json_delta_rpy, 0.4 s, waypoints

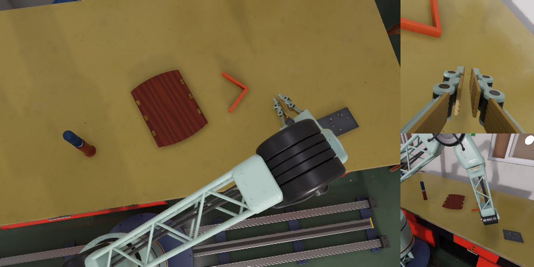R 557 -684 71, 82 7 -56, 39 -80 46, 11. Base. Camera 107 -308 1235, 30 -3 -95, -14 -99 -1

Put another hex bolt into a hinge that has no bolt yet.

{"arm": {"position": {"x": -43.9, "y": -111.3, "z": -8.2}, "rotation": {"roll": 14.8, "pitch": -9.0, "yaw": -24.5}}, "base": {"forward": 0.0, "left": 0.1, "turn_left": 0.0}}
